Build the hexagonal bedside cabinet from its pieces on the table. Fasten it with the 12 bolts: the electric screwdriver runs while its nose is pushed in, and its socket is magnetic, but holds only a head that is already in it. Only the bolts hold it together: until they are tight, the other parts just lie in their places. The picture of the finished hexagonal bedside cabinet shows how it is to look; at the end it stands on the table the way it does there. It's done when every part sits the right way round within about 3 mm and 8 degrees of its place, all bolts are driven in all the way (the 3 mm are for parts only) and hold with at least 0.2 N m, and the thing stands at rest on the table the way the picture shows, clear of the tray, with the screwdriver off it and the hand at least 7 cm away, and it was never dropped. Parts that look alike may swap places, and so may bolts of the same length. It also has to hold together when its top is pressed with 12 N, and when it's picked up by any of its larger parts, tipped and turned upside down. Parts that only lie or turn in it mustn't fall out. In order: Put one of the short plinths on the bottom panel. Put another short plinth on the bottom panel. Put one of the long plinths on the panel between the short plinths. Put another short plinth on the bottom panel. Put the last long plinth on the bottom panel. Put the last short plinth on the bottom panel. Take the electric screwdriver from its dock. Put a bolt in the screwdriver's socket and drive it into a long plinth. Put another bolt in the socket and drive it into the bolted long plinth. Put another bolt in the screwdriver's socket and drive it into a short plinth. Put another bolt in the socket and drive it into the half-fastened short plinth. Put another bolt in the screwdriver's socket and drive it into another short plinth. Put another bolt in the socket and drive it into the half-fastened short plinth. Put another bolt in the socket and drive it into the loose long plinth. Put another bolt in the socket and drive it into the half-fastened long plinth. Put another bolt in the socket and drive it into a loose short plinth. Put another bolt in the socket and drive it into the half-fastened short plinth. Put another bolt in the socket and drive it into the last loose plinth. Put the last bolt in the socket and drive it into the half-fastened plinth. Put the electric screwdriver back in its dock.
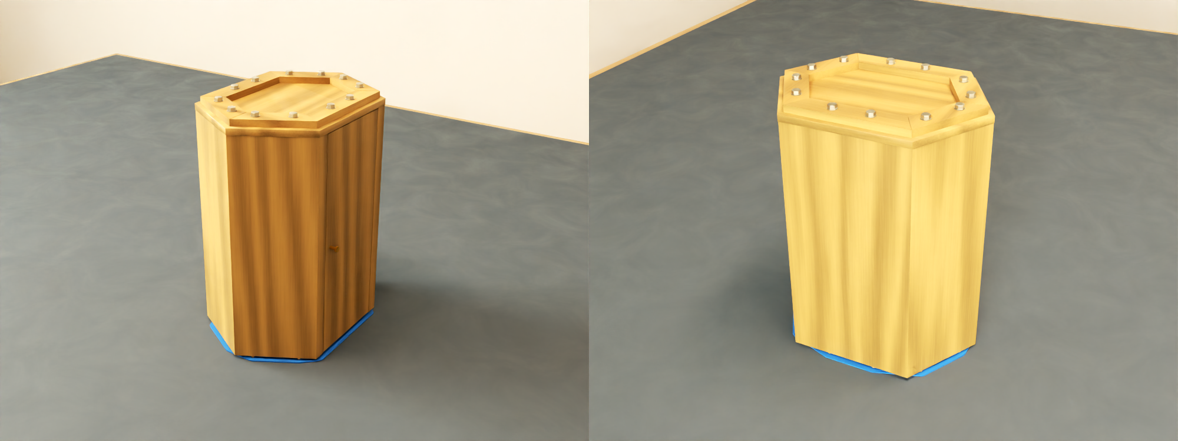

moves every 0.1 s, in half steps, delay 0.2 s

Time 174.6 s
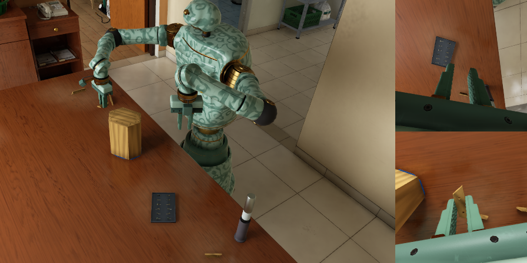C538 R412744601500600500435500576016e413692674 L506700509500600500599500513024e574671502

R519424474501504498500
R528442461
R537456450500504500500
R549474439
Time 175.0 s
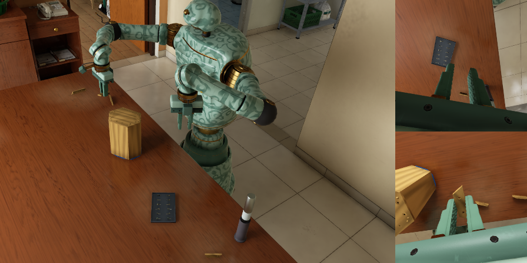C538 R415726597501600500437500577016e413681670 L507700509500600500599500513024e574671502

R560490433500504500500
R561502431e519510425
R557508436499502502500
R540516453499502502500
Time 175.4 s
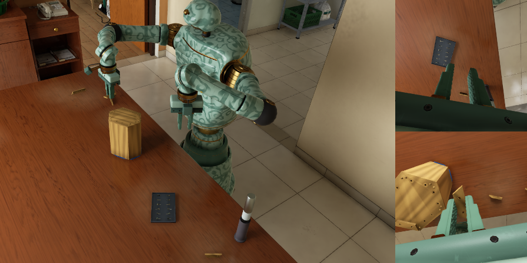C538 R426722584500600501439500579016e415678657 L507700509500600500599500513024e574671502

R522526474
R508526491
R500522497
R498510499
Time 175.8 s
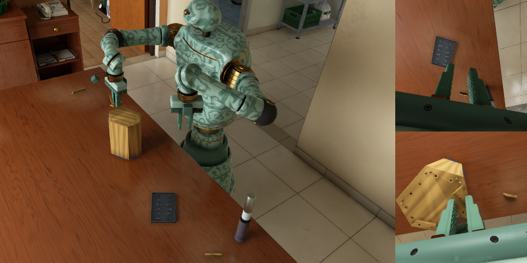C538 R433726575500600501439499580016e419681645 L507700508500600500599500513024e574671502

R500504500
hold
hold
hold
hold
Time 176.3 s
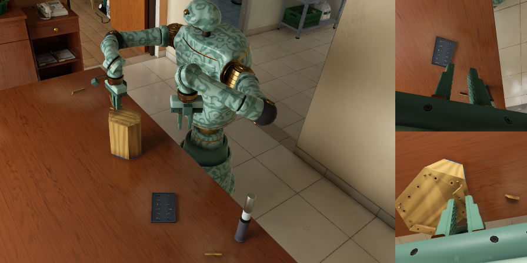C538 R432728575500600500439500580016e419683645 L507700509500600500599500513024e574671502

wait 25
R502500501
R502508501
R500514500
R500514500
R501512498
R501510498
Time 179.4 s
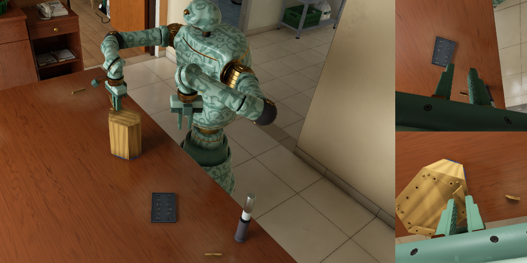C538 R432730575500600500439500580016e419684645 L507700509500600500599500513024e574671502

R500508500
R499506502
R499504502
R499504502
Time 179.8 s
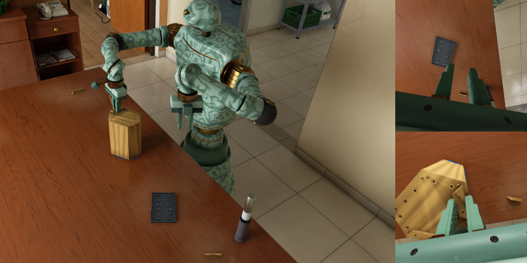C538 R432732574500600500439500580016e419685645 L507700509500600500599500513024e574671502

R500506500
hold
hold
hold
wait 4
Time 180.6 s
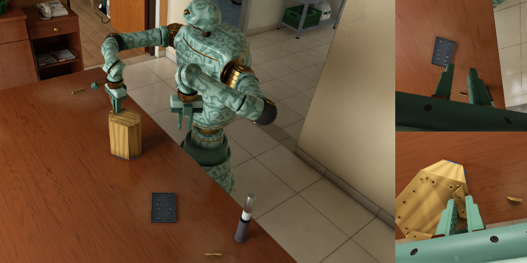C538 R432733575500600501439499580016e419685645 L507700509500600500599500513024e574671502

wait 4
R500506500
hold
hold
hold
R500504503
hold
R499504502
R498504499
R500504497
R501504498
R504506501
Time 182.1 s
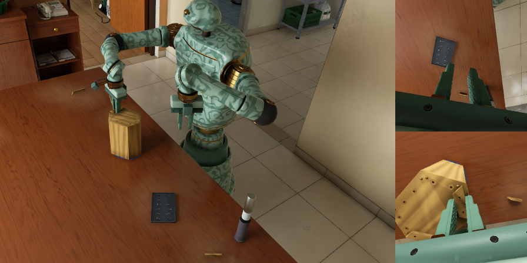C538 R432733575500600500439500580016e419685645 L507699509500600500599500513024e574671502

R503506503
hold
R500506503
R502506501
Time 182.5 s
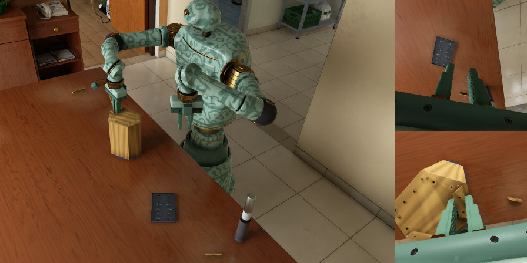C538 R432733574500600500439500580016e419685645 L507700509500600500599500513024e574671502

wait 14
R502504501500500500515
R502504501500500500508
R500502503
hold
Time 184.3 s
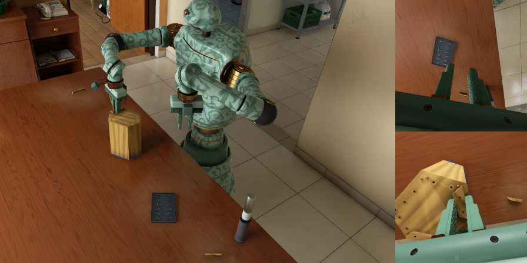C538 R432733574499600500440499580027e419685645 L507700509500600500599500513024e574671502

R502500501
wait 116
R502496501
R502496501500500500485
hold
R500498500
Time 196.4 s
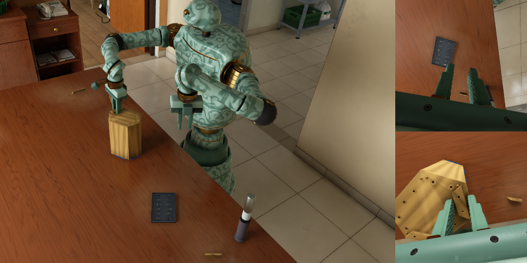C538 R432733575500600500439500580024e419685645 L507700509500600500599500513024e574671502

hold
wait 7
R502498501
R500490503
R499480504
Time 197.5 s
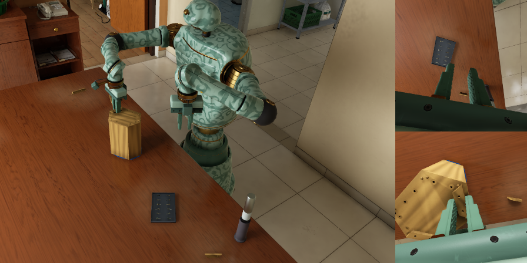C538 R432732574500600500439500580016e419685645 L507700509500600500599500513024e574671502

R500482503
hold
R500498500
hold
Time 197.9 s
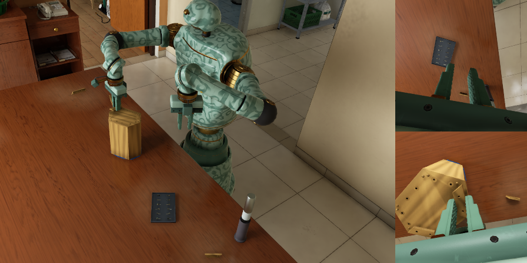C538 R432730575500600500439500580016e419683646 L507700509500600500599500513024e574671502

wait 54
R502502501
R505508504498500499500
R503512505
R502510504
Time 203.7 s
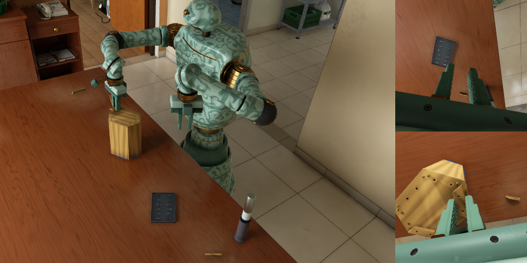C538 R432730575500600500439500580016e419683645 L507700509500600500599500513024e574671502

R503508503
R502506501
R502504501
R502504501
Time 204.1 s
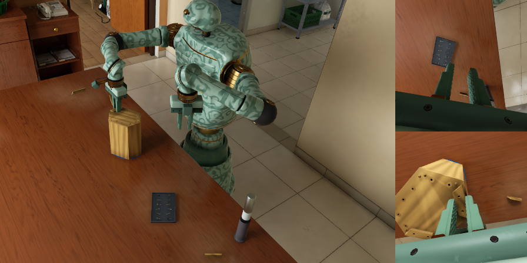C538 R433732576500600500440500580016e418685646 L506700509500600500599500513024e574671502

R502506501501500498500
hold
hold
hold
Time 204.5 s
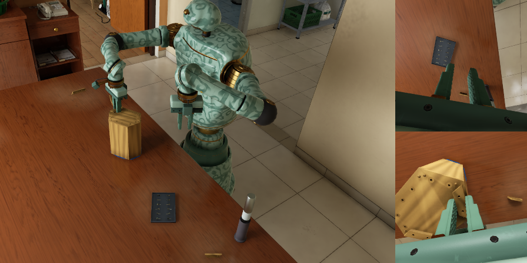C538 R433733576500600499439501580016e418685646 L507700509500600500599500513024e574671502

hold
hold
hold
hold
